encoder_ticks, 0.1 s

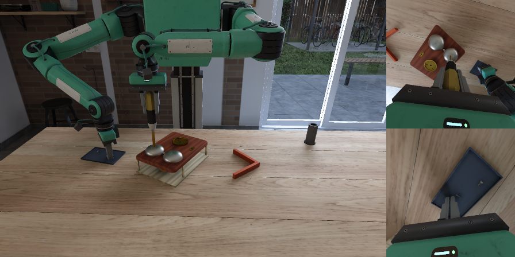R joints 59 56 -97 111 -120 68 -60, 452 -279 15, 0 0 -100, -85 -53 0, 2. L joints 82 8 -89 94 83 -90 88, 512 -83 238, -2 0 -100, 3 -100 0, 28. Torso joints 702. Base. Camera 1284 92 537, -90 -4 -43, -4 100 -1
2724,2680,944,3312,683,2817,1370,2,2982,2139,1037,3119,2990,1021,3047,28,702,0,0,2048

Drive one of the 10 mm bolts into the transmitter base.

2724,2680,944,3311,683,2817,1369,0,2980,2139,1034,3121,2985,1024,3048,0,702,0,0,2048
